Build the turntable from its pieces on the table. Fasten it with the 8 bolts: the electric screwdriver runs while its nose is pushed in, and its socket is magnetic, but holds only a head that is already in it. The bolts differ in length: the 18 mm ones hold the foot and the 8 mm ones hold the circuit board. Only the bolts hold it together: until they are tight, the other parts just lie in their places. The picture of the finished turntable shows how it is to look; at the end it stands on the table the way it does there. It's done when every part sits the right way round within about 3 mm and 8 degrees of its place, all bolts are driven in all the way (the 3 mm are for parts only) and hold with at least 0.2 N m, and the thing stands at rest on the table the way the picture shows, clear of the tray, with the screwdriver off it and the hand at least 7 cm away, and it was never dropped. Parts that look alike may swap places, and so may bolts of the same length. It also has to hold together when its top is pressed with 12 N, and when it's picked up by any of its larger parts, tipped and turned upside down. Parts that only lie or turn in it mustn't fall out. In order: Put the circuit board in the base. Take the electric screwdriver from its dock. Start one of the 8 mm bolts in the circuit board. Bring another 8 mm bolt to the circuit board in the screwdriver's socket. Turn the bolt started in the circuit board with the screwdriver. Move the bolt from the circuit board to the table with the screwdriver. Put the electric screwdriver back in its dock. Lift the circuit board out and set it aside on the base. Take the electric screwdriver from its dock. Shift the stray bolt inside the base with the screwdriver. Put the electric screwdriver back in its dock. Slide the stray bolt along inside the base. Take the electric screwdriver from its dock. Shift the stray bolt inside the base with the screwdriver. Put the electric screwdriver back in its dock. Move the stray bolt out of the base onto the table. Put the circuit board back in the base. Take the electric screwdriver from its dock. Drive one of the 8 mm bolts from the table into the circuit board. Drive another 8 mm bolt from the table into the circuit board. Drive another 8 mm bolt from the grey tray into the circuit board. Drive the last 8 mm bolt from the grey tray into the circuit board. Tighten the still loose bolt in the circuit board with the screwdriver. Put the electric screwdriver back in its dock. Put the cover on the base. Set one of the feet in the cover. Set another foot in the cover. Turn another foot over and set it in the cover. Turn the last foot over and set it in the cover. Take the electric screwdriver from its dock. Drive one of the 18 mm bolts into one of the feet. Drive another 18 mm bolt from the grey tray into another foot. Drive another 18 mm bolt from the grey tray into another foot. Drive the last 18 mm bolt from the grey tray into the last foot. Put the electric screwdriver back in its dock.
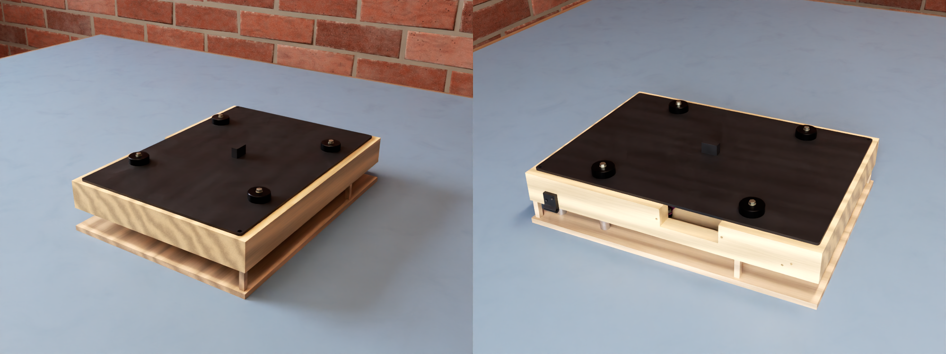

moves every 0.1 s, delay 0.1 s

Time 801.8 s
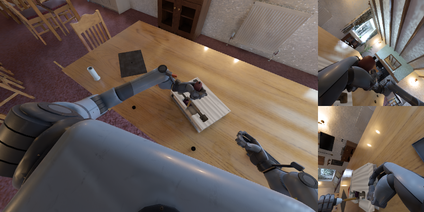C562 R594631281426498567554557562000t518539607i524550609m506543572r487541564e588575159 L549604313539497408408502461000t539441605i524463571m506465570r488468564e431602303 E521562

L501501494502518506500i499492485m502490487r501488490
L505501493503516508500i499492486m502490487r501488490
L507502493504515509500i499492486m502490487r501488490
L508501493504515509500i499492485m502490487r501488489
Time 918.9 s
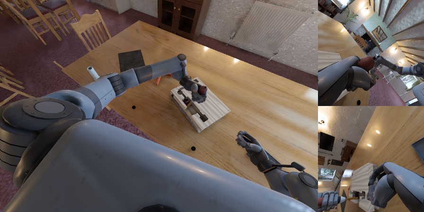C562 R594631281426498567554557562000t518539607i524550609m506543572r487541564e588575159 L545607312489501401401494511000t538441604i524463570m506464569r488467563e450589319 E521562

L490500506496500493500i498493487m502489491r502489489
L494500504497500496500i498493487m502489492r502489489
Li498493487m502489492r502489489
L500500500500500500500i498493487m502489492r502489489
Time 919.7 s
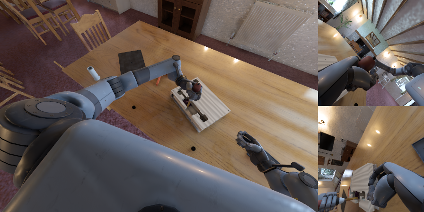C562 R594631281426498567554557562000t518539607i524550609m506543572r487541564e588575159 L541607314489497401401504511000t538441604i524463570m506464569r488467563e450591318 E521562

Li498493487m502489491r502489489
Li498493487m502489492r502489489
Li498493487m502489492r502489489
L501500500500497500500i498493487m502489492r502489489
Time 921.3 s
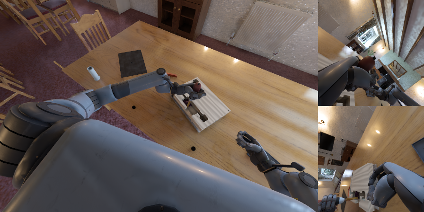C562 R594631281425498567554557562000t518539607i524550609m506543572r487541564e588575159 L551607316559496420420504441000t538441604i524463570m506464569r488467563e423598304 E521562

L505499504501481500500i498493487m502489492r502489489
L505499504501481500500i498493487m502489492r502489489
L505499505501482500500i498493487m502489492r502489489
L505500505501482500500i498493487m502489491r502489489
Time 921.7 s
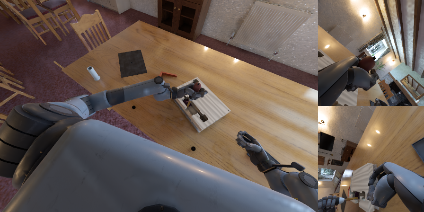C562 R594631281426498567554557562000t518539607i524550609m506543572r487541564e588575159 L554607318580496440440504420000t538441604i524463570m506464569r488467563e418599299 E521562

L505500505501481500500i498493487m502489491r502489489
L504501505501481501500i498493487m502489491r502489489
L504501506501482501500i498493487m502489492r502489489e503504497
L504501506501482500500i498492487m502488492r502489489
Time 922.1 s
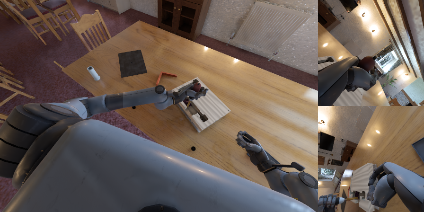C562 R594631281426498567554557562000t518539607i524550609m506543572r487541564e588575159 L556607321593496464465504407000t538441604i524463570m506464569r488468563e418600298 E521562

L503501506500481500500i498493487m502488492r502489489
L502501507500481500500i498493487m502489491r502489489
L501501508500481500500i498493487m502489491r502489489
L500501508500481500500i498493487m502489491r502489489
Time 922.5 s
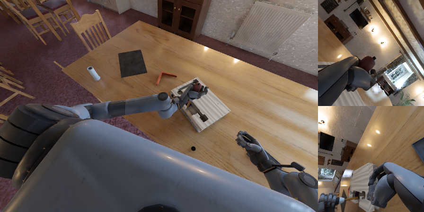C562 R594631281426498567554557562000t518539607i524550609m506543572r487541564e588575159 L558607325600496492493504400000t538441604i524463570m506464569r488468563e422607291 E521562

L500501508501481500500i498493487m502489492r502489490
L501501507501482500500i498493487m502489492r502489490
L500501508500482500500i498493487m502489492r502489490
L499501508500481500500i498493487m502489491r502489490
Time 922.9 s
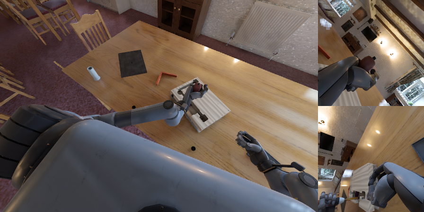C562 R594631281426498567554557562000t518539607i524550609m506543572r487541564e588575159 L558607329598496521521504402000t538441604i524463570m506464569r488468563e431614281 E521562

L499500507501481500500i498493487m502489491r502489490
L499500506501485500500i498493487m502489491r502489489
L499500503501492500500i498493487m502489491r502489489
Li498493487m502489492r502489490
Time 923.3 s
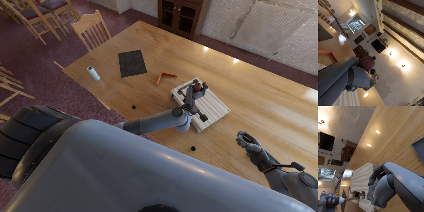C562 R594631281426498567554557562000t518539607i524550609m506543572r487541564e588575159 L557607333590496544544504410000t538441604i524463570m506464569r488468563e439618273 E521562

Li498493487m502489492r502489490
L500500501500500500500i498493487m502489492r502489490
Li498493487m502489491r502489490
Li498493487m502489491r502489490
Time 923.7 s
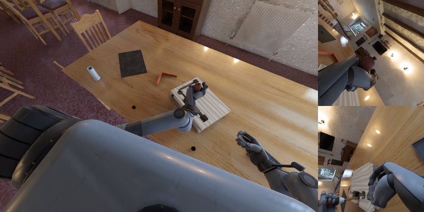C562 R594631281426498567554557562000t518539607i524550609m506543572r487541564e588575159 L557607333589496545545504411000t538441604i524463570m506464569r488467563e440618273 E521562

Li498493487m502489491r502489490
Li498493487m502489492r502489490
Li498493487m502489492r502489490
Li498493487m502489491r502489490
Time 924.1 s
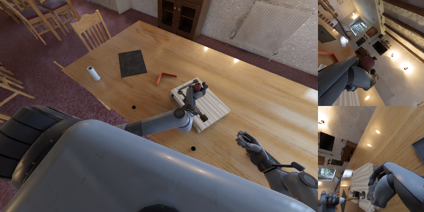C562 R594631281426498567554557562000t518539607i524550609m506543572r487541564e588575159 L557607333589496545545504411000t538441604i524463570m506464569r488467563e440618273 E521562

L500499500i498493487m502489491r502489490
L500498500i498493487m502489491r502489490
L500495499i498493487m502489492r502489490
L500493499501501500500i498493487m502489492r502489490
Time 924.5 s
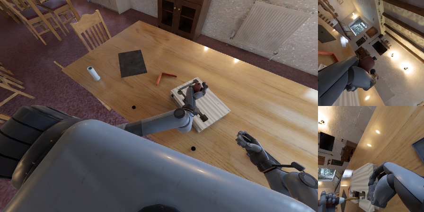C562 R594631281426498567554557562000t518539607i524550609m506543572r487541564e588575159 L557607332589496545545504411000t538441604i524463570m506464569r488467563e439618273 E521562

L500492498501505500500i498493487m502489492r502489490e493497509
L500493497500509500500i498493487m502489491r502489489
L500495495499513501500i498493487m502489491r502489489
L500497493500516501500i498493487m502489491r502489489
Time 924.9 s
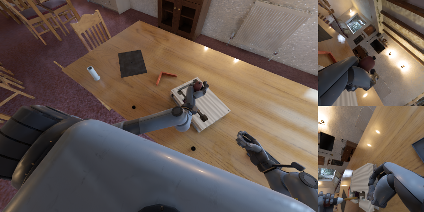C562 R594631281426498567554557562000t518539607i524550609m506543572r487541564e588575159 L557604331593495536536504407000t538441604i524463570m506464569r488467563e434616277 E521562

L500498493500518501500i498493487m502489491r502489490
L501498492500519501500i498493487m502489491r502489490
L501499492500519500500i498493487m502489491r502489490
L500499493500519500500i498493487m502489492r502489489
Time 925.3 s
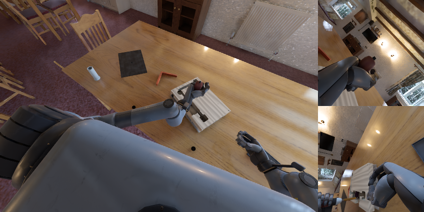C562 R594631281426498567554557562000t518539607i524550609m506543572r487541564e588575159 L558603327599496510510504401000t538441604i524463570m506464569r488467563e425610287 E521562

L498499493500518501500i498493487m502489492r502489489
L497499494500518501500i498493487m502489492r502489489
L496499494500519501500i498493487m502489491r502489489
L496499494500519501500i498493487m502489491r502489489
